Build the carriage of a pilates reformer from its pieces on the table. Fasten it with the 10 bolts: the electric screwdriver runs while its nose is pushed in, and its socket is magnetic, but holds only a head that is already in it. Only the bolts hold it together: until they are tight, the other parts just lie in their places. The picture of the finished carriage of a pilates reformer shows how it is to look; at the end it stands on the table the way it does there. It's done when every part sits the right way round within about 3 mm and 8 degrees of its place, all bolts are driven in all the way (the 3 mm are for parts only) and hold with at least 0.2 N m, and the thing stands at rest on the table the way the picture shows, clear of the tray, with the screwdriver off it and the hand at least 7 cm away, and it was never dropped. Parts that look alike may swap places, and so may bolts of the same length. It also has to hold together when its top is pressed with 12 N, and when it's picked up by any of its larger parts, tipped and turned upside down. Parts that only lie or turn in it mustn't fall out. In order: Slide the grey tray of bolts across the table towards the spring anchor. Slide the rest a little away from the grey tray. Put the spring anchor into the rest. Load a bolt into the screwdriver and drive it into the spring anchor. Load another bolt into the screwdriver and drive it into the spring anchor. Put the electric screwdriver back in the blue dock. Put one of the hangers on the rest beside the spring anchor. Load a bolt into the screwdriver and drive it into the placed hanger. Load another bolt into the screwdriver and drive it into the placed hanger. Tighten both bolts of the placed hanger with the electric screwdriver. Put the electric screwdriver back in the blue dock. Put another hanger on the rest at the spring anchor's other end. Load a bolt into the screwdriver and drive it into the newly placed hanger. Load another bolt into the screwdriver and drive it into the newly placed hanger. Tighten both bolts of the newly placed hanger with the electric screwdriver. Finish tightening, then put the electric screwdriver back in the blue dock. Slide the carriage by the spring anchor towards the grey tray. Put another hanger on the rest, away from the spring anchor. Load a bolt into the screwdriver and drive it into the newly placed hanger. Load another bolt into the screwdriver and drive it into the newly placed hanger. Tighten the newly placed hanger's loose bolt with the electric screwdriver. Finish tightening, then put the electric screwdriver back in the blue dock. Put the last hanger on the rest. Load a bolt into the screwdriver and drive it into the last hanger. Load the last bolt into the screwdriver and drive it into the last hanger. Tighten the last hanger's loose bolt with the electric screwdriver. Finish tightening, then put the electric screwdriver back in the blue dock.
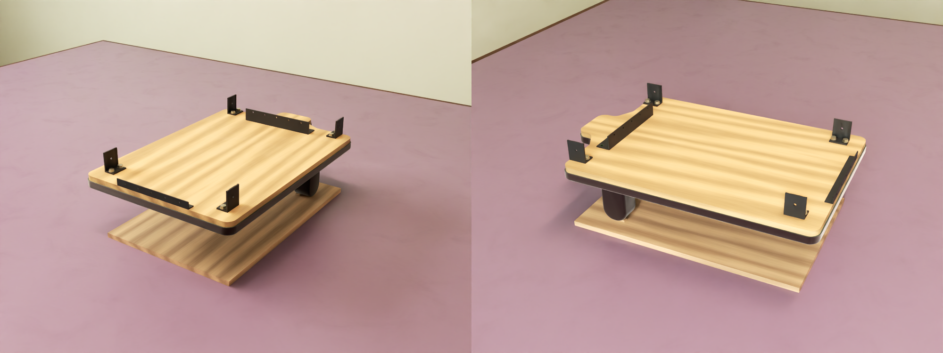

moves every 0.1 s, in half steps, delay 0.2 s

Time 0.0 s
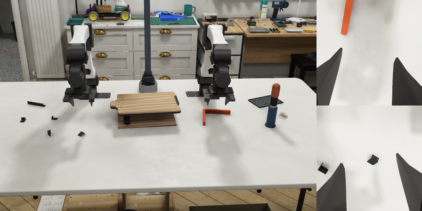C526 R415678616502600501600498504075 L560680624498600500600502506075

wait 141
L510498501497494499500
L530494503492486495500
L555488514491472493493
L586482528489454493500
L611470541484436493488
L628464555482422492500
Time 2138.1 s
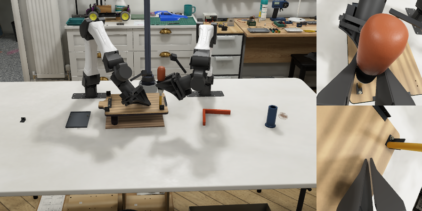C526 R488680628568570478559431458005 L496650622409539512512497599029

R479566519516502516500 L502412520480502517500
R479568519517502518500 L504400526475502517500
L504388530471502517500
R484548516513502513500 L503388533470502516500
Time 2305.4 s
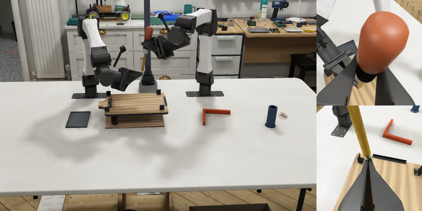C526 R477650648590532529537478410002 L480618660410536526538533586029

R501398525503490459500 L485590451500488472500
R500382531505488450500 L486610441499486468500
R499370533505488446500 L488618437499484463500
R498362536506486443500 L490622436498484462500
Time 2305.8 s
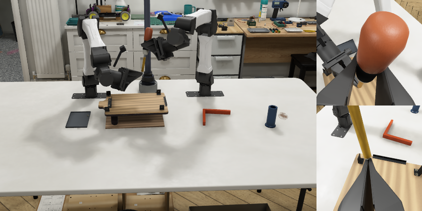C526 R478650648590531530537477410002 L480619659411536526539532587029

R498364536506486443500 L490620441498484462500
hold
hold
R497362539
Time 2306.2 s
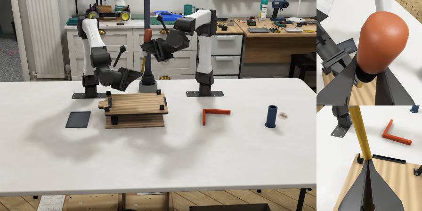C526 R478649648591531529537477410002 L479621658411537526538530587029

hold
R497364539 L492612447
R500390531505488453500 L495578461496488474500
R500420523501492467500 L497536479495494487500
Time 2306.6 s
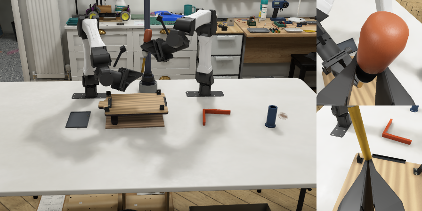C526 R478649648591531529537478410002 L479621658411537526538531587029

R499454514500494481500 L501498497495498499500
R498484508498498492500 L504468514494504510500
R498488508499498494500 L505462516493504511500
R498486508 L504466514494504510500
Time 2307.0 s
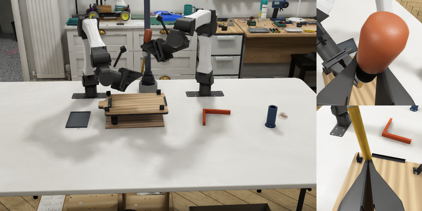C526 R478650648590533529537478410002 L479620658411537526538531587029

R498484508
hold
hold
hold
L504470511
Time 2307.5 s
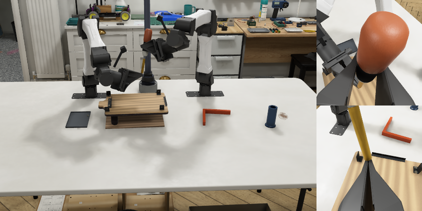C526 R477651647590533528537478410002 L479619658411536527538531587029

hold
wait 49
R498484508500498493514
R498484508500498493513
hold
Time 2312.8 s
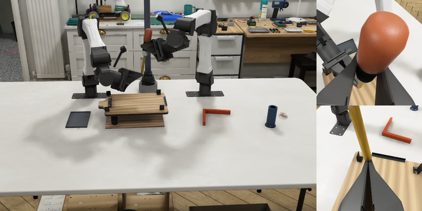C526 R477651647590533528537477410002 L479619658411536527538531587029

hold
R499488505 L504470511
R492496495499500498500 L504468511494504510500
R486504485499502503500 L503466510495504512500
R478506478500502507500
R478510471502500515500 L507468512
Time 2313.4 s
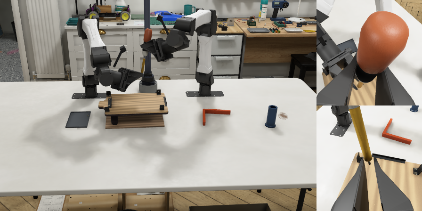C526 R477651648590532529537477410015 L479619658410536527538531587029

R492520467507496528500 L519472517493502511500
R515538470514492543504 L537486522491498512500
R545566466520490560500 L558512531494494510500
R567590465521490574500 L577538543500490507500
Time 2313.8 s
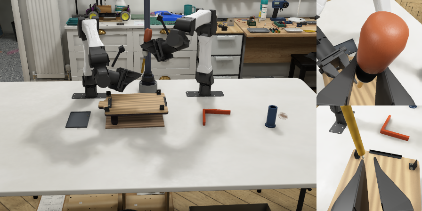C526 R476651643589536528537480409015 L480619658410536526538531587029

R586606468518494582500 L582554552501488506500
R584610469516502581500 L577562555501488506500
R564596471511508570500 L562560545503492505500
R540576474508512556503 L541552527504494507500
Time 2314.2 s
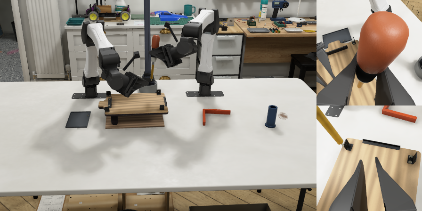C526 R486659638574557536547495412019 L490629662410538522532524591029

R517554478 L521538504504498507500
R504538484505510527495 L509526492507500508500
L501510490
hold
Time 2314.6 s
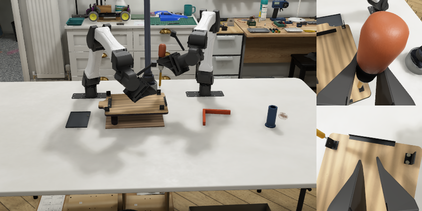C526 R493668635561571535544506411022 L497640666410539521529516594029

L499496494
hold
hold
hold
hold
